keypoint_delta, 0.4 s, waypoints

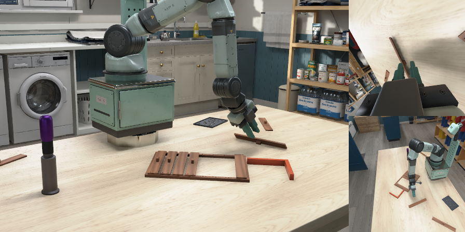R 287 417 1480, 49 80 35, -65 61 -46, 19. Camera 1243, 0 24 97, 100 -1 0

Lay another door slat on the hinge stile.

R524522516477485544491490535
